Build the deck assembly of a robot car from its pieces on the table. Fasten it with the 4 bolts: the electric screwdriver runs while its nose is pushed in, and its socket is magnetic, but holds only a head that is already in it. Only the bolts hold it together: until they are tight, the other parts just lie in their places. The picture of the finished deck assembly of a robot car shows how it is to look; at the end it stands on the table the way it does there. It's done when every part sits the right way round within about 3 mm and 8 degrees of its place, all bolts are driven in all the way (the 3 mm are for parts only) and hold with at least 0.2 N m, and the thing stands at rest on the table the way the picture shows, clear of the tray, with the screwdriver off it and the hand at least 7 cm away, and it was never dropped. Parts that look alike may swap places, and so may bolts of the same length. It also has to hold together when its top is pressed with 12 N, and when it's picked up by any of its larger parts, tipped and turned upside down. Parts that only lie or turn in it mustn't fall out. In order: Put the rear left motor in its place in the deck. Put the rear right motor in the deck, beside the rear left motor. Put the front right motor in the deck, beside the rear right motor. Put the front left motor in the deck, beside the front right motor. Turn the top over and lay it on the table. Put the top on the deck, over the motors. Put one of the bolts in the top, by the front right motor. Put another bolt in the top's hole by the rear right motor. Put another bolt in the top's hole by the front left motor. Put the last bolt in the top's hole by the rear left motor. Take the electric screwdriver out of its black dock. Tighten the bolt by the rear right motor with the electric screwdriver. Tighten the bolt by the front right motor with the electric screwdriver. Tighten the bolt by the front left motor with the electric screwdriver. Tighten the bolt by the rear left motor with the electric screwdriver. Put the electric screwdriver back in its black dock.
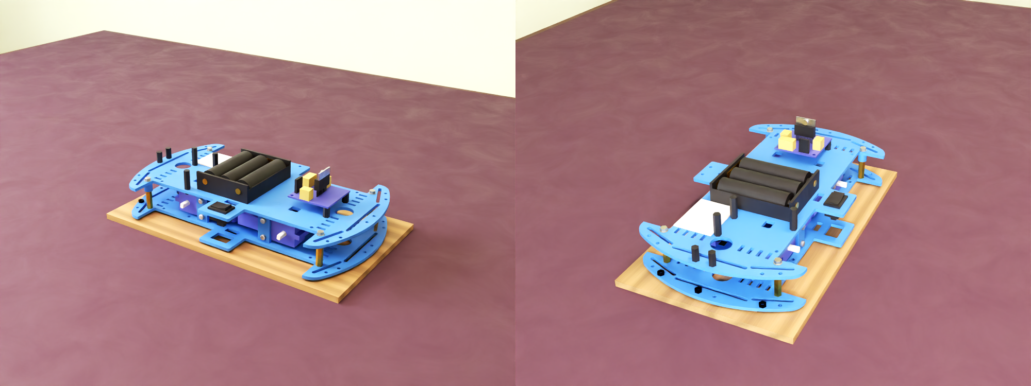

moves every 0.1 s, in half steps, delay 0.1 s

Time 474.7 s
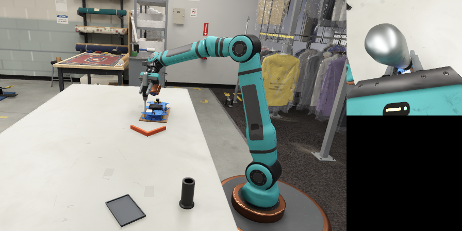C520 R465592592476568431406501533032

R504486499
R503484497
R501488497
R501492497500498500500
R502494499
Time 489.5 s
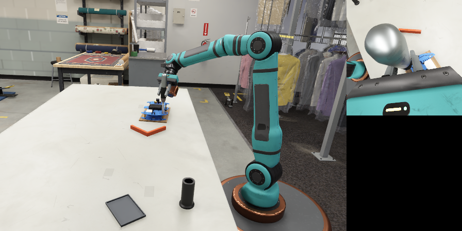C520 R491593590475568431406500534032

R502492499
R502490499
R502488499
R504486499
R504486499
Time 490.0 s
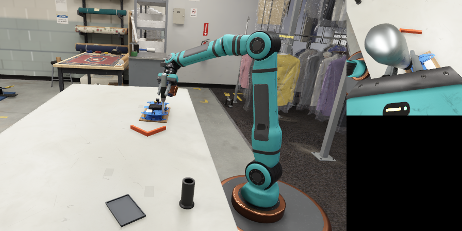C520 R491592590476568431406500533032

hold
R502492499
hold
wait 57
R504490492
R505482483
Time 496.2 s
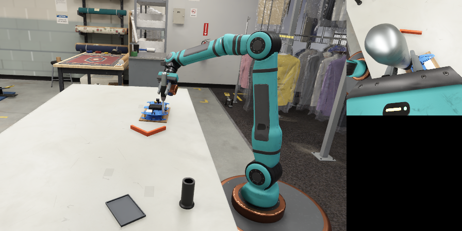C520 R491591590476568431406500533032

R508474461
R512468437
R516468407
R521470385500502500500
R522472369
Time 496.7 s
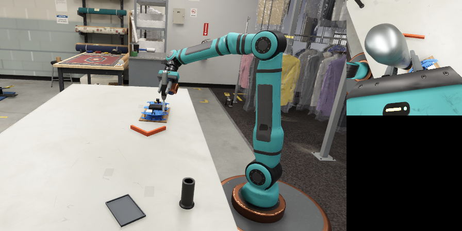C520 R492587581476568431406500533032

R523474360
R524476358
R523478358
R525480357
R523482358500502500500
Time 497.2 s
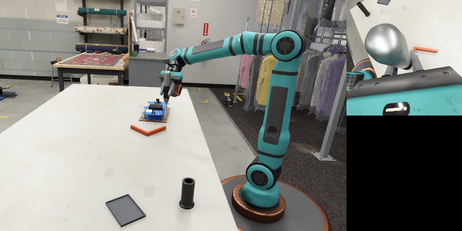C520 R496582554476568431406500534032

R525482357
R525482357
R526482356
R524484357
R526486356
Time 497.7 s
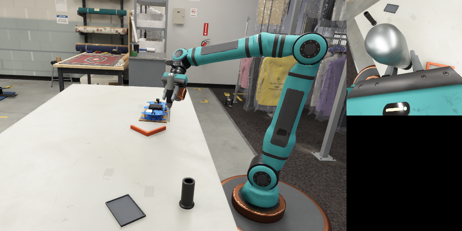C520 R500580525475569432406500534032

R527486358
R527484358
R527484358498502501500
R526484356
R527486355
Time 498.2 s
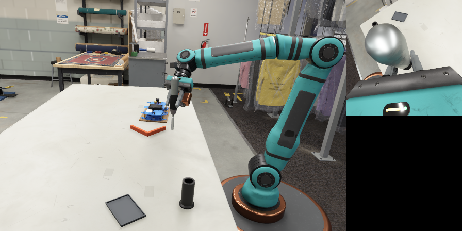C520 R505578497475569432406500535032

R525486356
R524486359500502500500
R523488359
R525488358
R524490358
